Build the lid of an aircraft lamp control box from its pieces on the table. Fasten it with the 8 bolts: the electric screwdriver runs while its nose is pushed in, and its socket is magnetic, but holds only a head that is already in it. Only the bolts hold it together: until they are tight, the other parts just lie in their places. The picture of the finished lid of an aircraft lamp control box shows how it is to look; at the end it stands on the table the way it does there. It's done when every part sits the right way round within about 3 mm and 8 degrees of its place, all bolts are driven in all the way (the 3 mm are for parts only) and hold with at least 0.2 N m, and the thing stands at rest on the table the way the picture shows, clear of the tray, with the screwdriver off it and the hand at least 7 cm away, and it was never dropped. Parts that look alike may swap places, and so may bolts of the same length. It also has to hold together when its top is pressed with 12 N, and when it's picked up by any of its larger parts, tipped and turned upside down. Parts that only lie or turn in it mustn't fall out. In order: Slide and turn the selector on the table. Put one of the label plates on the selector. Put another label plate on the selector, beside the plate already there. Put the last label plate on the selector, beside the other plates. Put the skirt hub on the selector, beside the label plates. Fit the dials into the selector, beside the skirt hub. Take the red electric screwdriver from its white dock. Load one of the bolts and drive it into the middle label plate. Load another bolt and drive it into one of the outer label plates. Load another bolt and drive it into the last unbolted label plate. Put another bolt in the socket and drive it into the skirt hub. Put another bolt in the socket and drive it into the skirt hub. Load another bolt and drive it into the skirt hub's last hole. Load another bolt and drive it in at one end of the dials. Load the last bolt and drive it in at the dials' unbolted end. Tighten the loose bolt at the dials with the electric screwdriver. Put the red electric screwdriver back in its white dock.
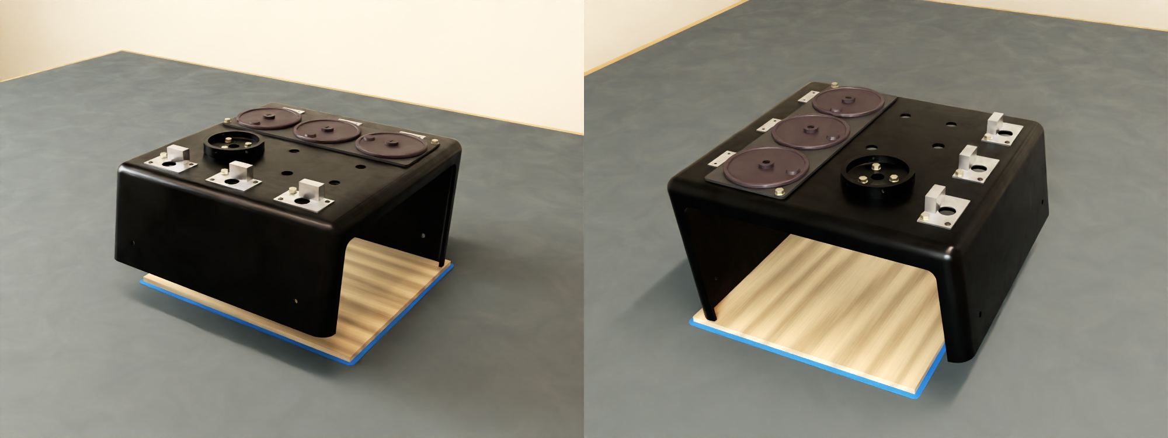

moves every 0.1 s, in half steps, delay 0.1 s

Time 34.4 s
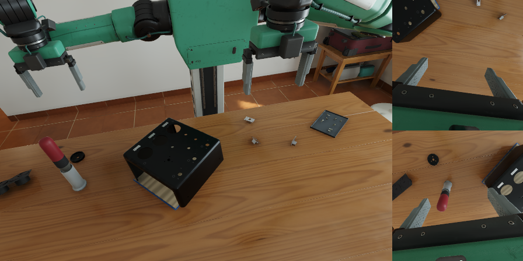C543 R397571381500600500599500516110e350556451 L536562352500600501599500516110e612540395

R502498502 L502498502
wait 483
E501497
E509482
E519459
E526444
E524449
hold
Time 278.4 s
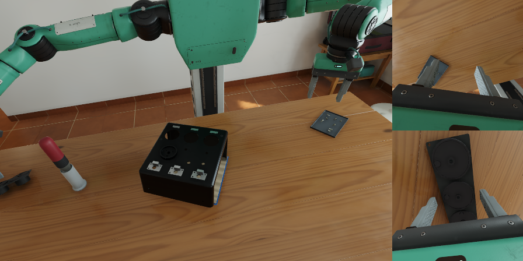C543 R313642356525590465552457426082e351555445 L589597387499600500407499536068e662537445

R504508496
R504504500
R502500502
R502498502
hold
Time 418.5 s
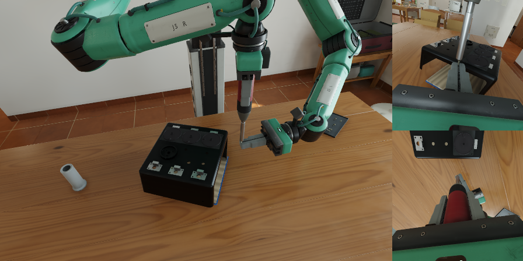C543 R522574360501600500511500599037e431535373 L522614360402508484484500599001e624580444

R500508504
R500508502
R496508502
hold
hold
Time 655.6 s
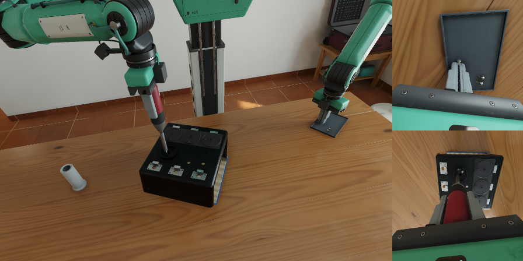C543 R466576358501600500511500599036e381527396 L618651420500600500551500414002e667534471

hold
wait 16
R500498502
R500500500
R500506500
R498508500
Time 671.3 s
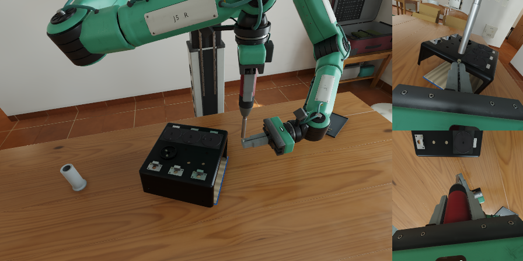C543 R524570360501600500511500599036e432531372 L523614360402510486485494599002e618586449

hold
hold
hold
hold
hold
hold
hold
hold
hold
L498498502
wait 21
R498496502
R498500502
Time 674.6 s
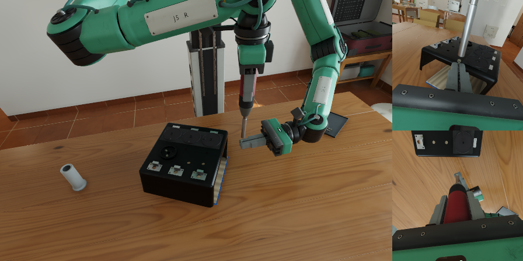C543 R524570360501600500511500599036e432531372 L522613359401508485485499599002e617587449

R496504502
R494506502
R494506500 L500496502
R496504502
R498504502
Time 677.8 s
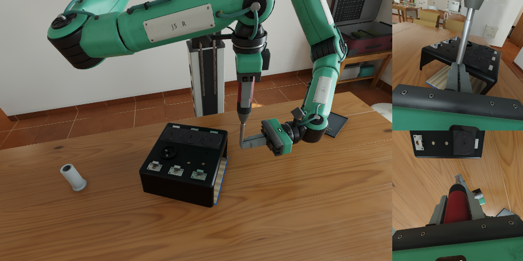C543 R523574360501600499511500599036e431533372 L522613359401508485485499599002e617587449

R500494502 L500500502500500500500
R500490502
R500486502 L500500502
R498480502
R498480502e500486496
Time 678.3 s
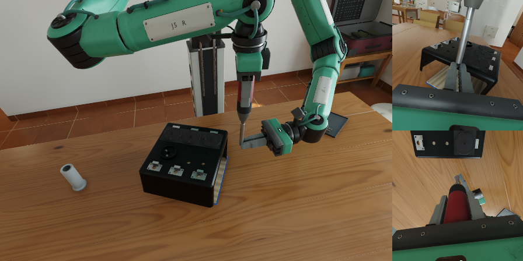C543 R522574360501600499511500599036e431533372 L522613359401508485485500599005e617587449

R498486502
hold
hold
hold
hold
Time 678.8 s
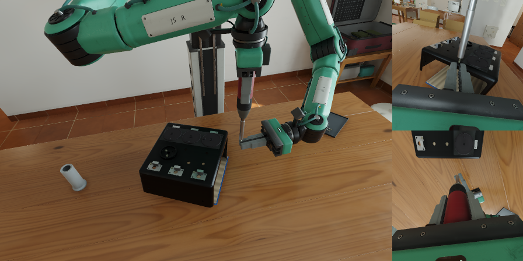C543 R522572360501600500511500599036e431531372 L522613359401508485485500599005e617587449

hold
hold
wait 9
R500494502
hold
hold
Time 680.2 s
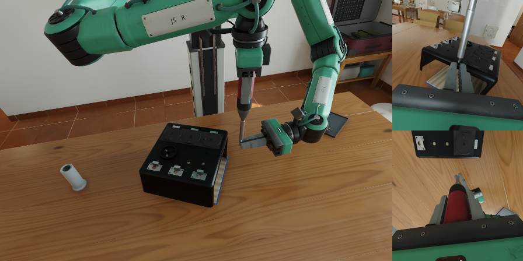C543 R522571359501600500511500599036e431531372 L522613359401508485485500599005e617587449

hold
hold
hold
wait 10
R498494502 L504498502
R498490502 L512496504500500500506
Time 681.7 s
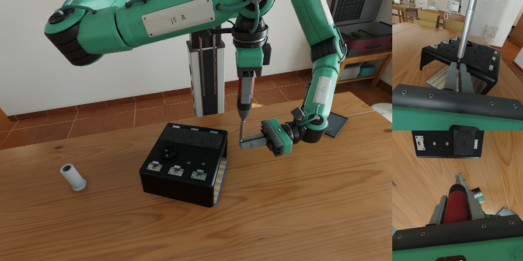C543 R522571359501600500511500599036e431531372 L522613359401508485485500599005e617587449

R488488504 L528496508502500498500
R470492506 L544498514506500494500e538482506
R448496504 L564508527518498484500
R432500501 L584522539532494472500
R424498503 L594532549542490462500
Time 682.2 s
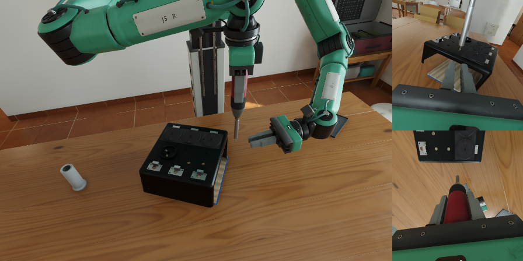C543 R517571360501600500510500599036e425531373 L531614362402514485484494599011e625583451

R422496505 L600536553546486458500
R422496505 L602536553546484456500
R420498507 L602536553546480456500
R418500507 L604534553544476456500
R418498505e428486537 L603534555540474456500
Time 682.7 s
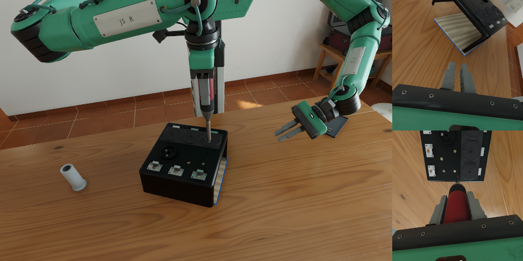C543 R497571360501600500510500599036e406531380 L557623375417554487464465587011e649562457

R418496503 L605534557538470456500
R420496503 L605534555536468454500
R426502503 L605534555534464454500
R434510503 L606530553530462454500
R456514504 L606530553526460454500
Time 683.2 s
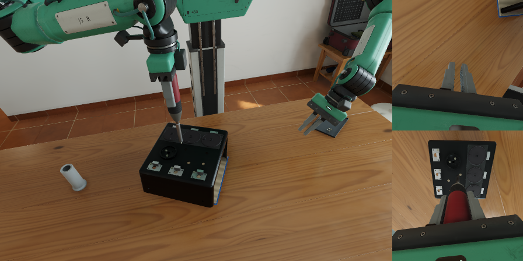C543 R476572361501600500511500599036e388528391 L584633388448585491428462558011e661545462

R480516502 L606530551522460452500
R496512502 L606528549518460454500
R500508502 L598522545514462458500
R500502502 L580516537510470466500
L550510524506480476500
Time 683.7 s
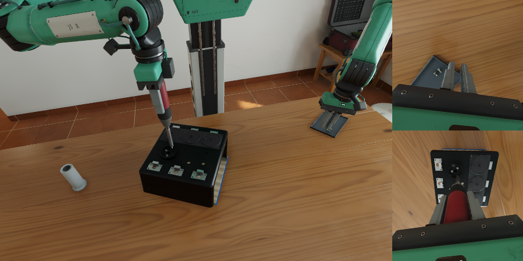C543 R471576361501600500511500599036e383529395 L612640401488599497403489522011e665539469

L526504514502488486500
L510500506
hold
hold
hold
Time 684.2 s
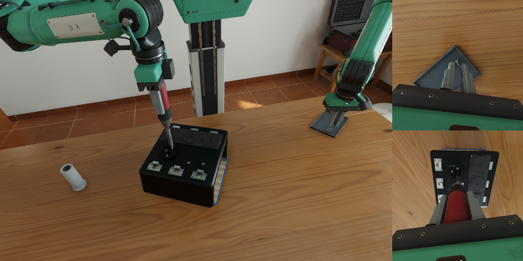C543 R471576361501600500511500599036e383529395 L619642404499600499401499512011e665538470

hold
hold
hold
hold
hold
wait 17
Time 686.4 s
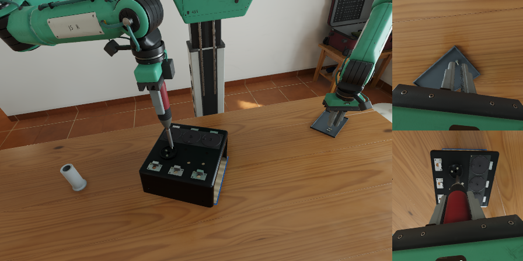C543 R471576361501600500511500599036e383529395 L619642404499600499401499512011e665538470

hold
hold
hold
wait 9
L500500502500500498495
L500504502e498500488
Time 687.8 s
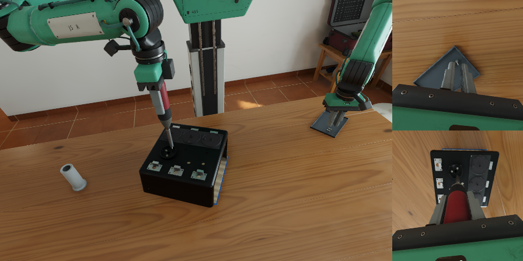C543 R471576361501600500511500599036e383529395 L619642404499600499401499512011e665538470

L498508502
L498516500502500500500
L500522500
L500524500
L500520500500498498500
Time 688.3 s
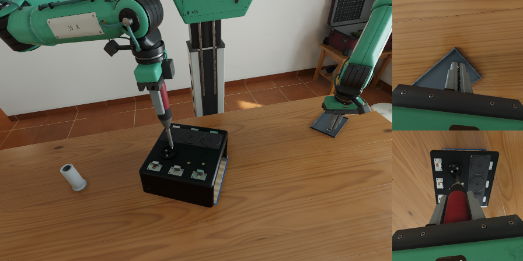C543 R471576361501600500511500599036e383529395 L619645404500600500401500512003e664540468

L498516502
L498510502
L500506502
hold
L500500502
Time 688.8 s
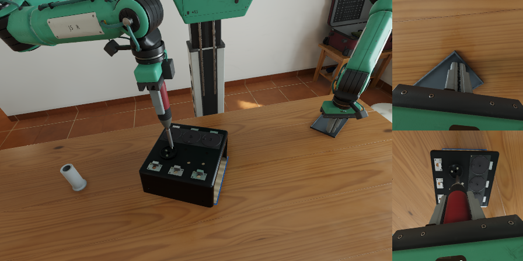C543 R471576361501600500511500599036e383529395 L619649404501600500401501511003e663542467

hold
L498500500
L498500496
L494500492
L494500490
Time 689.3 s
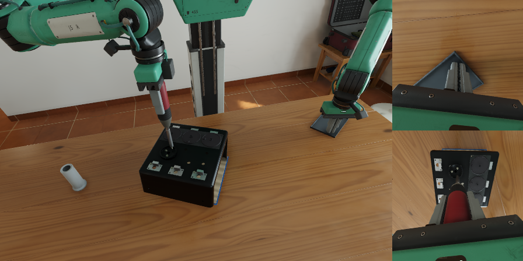C543 R471576361501600500511500599036e383529395 L619649403501600500401501511003e663542466

L494502492
L496502496
hold
L498500500500500502506
L498496500
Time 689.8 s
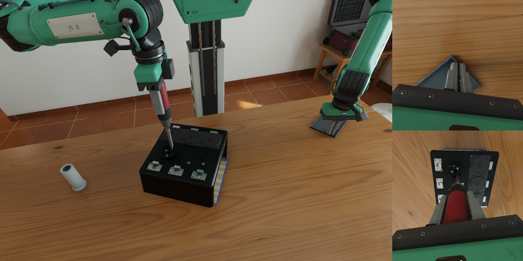C543 R471576361501600500511500599036e383529395 L618649401501600500401501511003e662543465

L500488504498496500505
L500478514498478500500
L500476526500462500500
L498480526500460500500
L498486522500468500500
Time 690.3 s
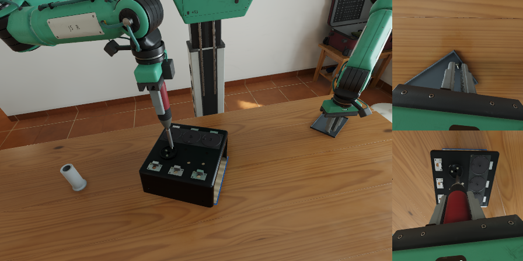C543 R471576361501600500511500599036e383529395 L618646404500600500400500497011e664541468

L498492512500482500500
hold
hold
L500498502
hold
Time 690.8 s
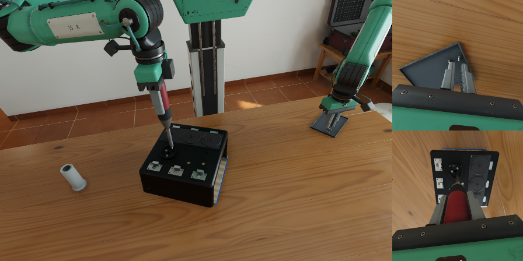C543 R471576361501600500511500599036e383529395 L618645406500600500402500482011e664540470

hold
hold
hold
hold
hold
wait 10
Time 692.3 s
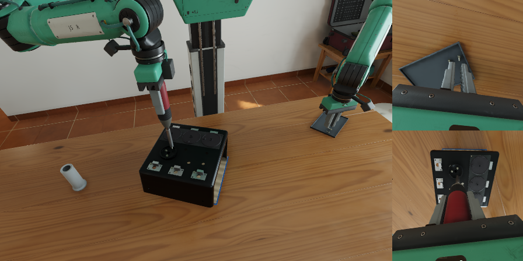C543 R471576361501600500511500599036e383529395 L618645406500600500402500482011e664540470

hold
hold
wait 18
L500500500500496500495
L498504496500488500500
L498508490500478500500
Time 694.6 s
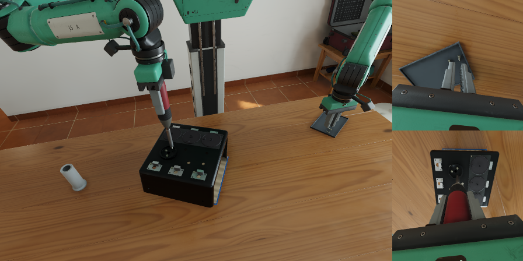C543 R471576361501600500511500599036e383529395 L618645406500600500402500481002e664540470

L500514486500468500500
L502516488498468500500
L500516494498482498500
L498512498
L498506502500500500500
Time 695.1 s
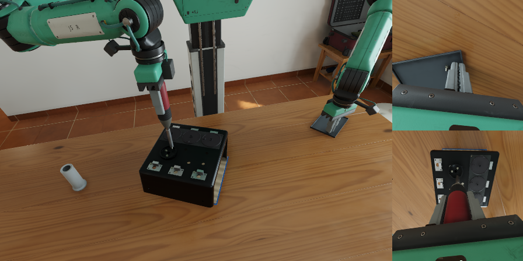C543 R471576361501600500511500599036e383529395 L618648403500600500408500461002e663544469

L500502502
hold
L502500502
L504500500
L506500498
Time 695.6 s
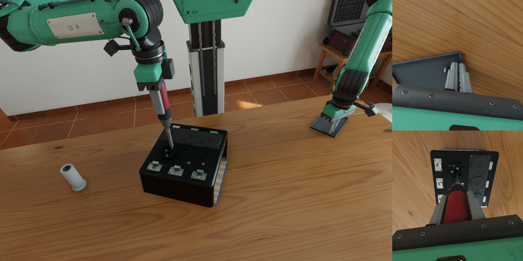C543 R471576361501600500511500599036e383529395 L618649403500600500408500461002e662545468

L506500498
L508500498
L512502498
L514502496
L514500496
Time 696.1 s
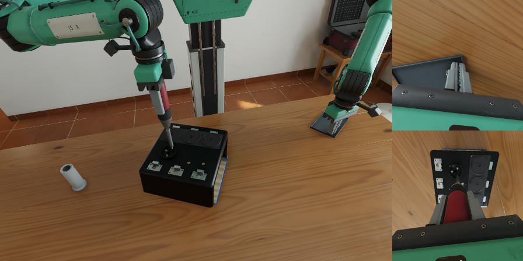C543 R471576361501600500511500599036e383529395 L620649402500600500408500461003e662544468

L514500498
L512500498
L512500498
L510500496
L510500496
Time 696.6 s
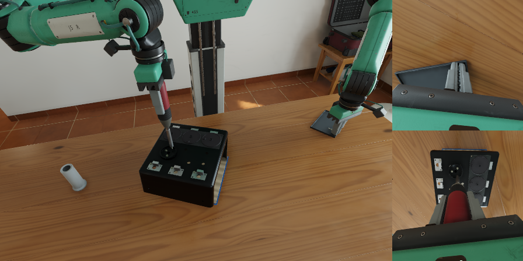C543 R471576361501600500511500599036e383529395 L623649401500600500408500461002e663544468

L506500496
L506500498
hold
L502498500500500500507
L500492502
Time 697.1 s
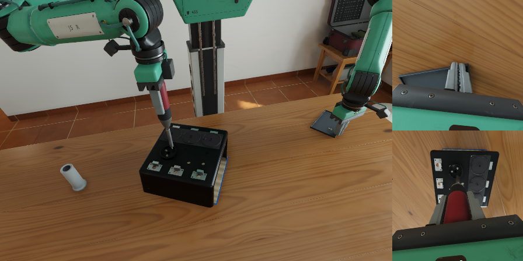C543 R471576361501600500511500599036e383529395 L625649400500600500408500461002e663543468

L496486504500490500500e504492496
L490480508500470500500
L486478512500456500500
L488480514500456498500
L492488512500468498505
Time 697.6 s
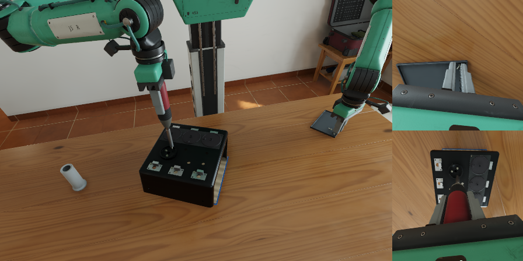C543 R471576361501600500511500599036e383529395 L623646401500600500417500445009e664542469

L494494506500484500500
hold
L498498502500500500497
L500498502
hold
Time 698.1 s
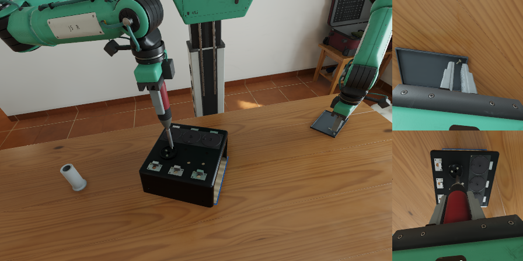C543 R471576361501600500511500599036e383529395 L622644402501600500426501433011e664542470

hold
hold
hold
hold
hold
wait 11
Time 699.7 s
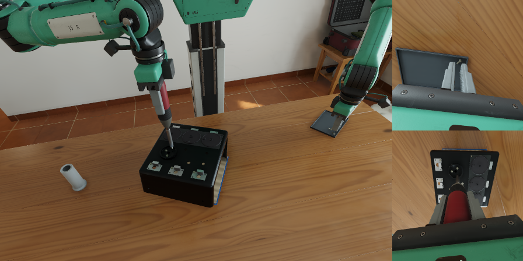C543 R471576361501600500511500599036e383529395 L622644402501600500426501433011e664542470

hold
hold
hold
hold
hold
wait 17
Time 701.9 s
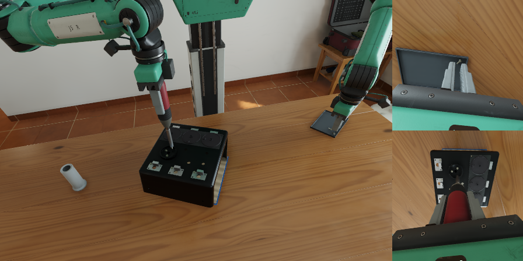C543 R471576361501600500511500599036e383529395 L622644402501600500426501433011e664542470

hold
hold
hold
hold
hold
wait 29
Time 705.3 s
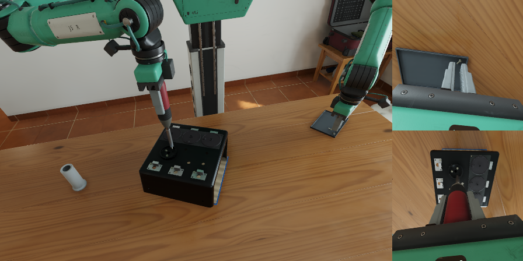C543 R471576361501600500511500599036e383529395 L622644402501600500426501433011e664542470

hold
hold
hold
hold
hold
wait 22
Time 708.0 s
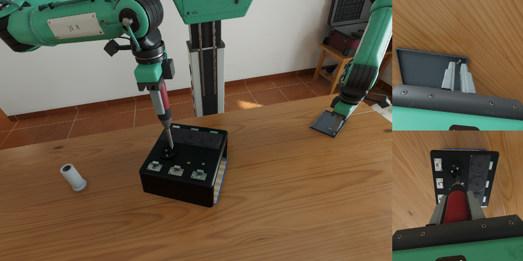C543 R471576361501600500511500599036e383529395 L622644402501600500426501433011e664542470

hold
hold
hold
hold
hold
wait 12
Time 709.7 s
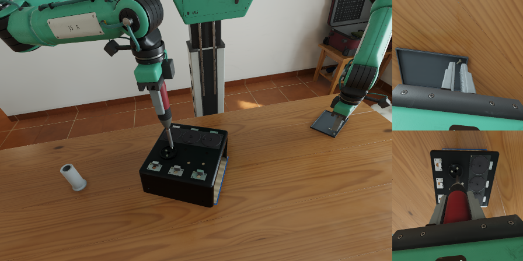C543 R471576361501600500511500599036e383529395 L622644402501600500426501433011e664542470

hold
hold
hold
hold
hold
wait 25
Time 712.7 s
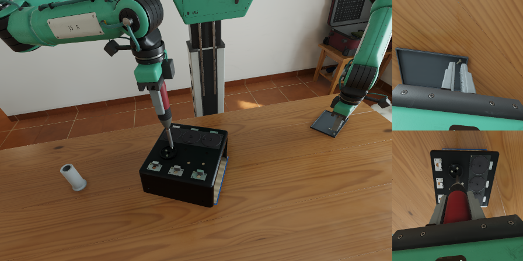C543 R471576361501600500511500599036e383529395 L622644402501600500426501433011e664542470

hold
hold
hold
hold
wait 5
L498496508500506500500
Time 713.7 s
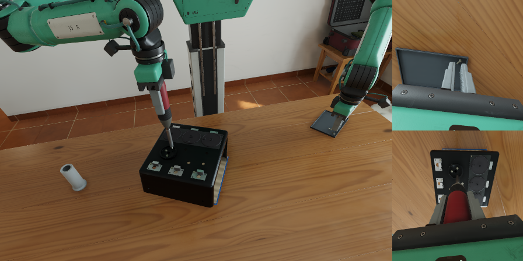C543 R471576361501600500511500599036e383529395 L622644402501600500426501433011e664542470

L496494516500516500500
L494490526498528500500
L494488534498538502500
L494488534500536502500
L496492524500526500500
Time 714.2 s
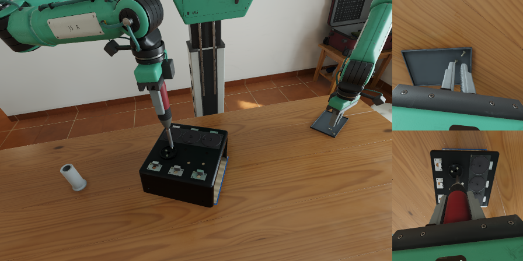C543 R471576361501600500511500599036e383529395 L621643407500600499413500451011e666539473

L498494514500514500500
hold
L498498502
hold
hold
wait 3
